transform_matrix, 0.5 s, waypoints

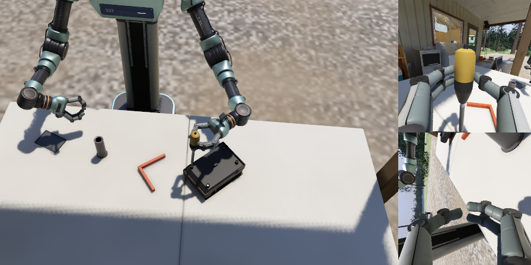R 470 -155 877, -22 84 -50, 41 -39 -82, 6, tips 0 -12 130, 12 11 130, -12 10 131. L 686 329 1023, 64 -77 6, -77 -64 1, 30, tips 0 23 144, 12 -24 146, -12 -24 146. Base. Camera 1479 285 2164, -59 4 -81, -3 100 7
right matrix: 0.885 0.412 -0.216 0.470 0.385 -0.389 0.837 -0.155 0.261 -0.824 -0.503 0.877; gripper: 0.006; thumb: 0.000 -0.012 0.130; index: 0.012 0.011 0.130; middle: -0.012 0.010 0.131
left matrix: -0.031 -0.768 0.640 0.686 0.050 -0.640 -0.766 0.329 0.998 0.008 0.058 1.023; gripper: 0.030; thumb: 0.000 0.023 0.144; index: 0.012 -0.024 0.146; middle: -0.012 -0.024 0.146
base: 0.000 0.000 0.000

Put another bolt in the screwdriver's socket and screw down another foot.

right matrix: 0.885 0.413 -0.216 0.469 0.386 -0.388 0.837 -0.156 0.261 -0.824 -0.503 0.877; thumb: 0.000 -0.012 0.129; index: 0.012 0.011 0.131; middle: -0.012 0.011 0.131
left matrix: -0.031 -0.768 0.640 0.685 0.050 -0.640 -0.766 0.329 0.998 0.008 0.059 1.012; gripper: 0.016; thumb: 0.000 0.000 0.134; index: 0.012 -0.005 0.139; middle: -0.012 -0.005 0.140
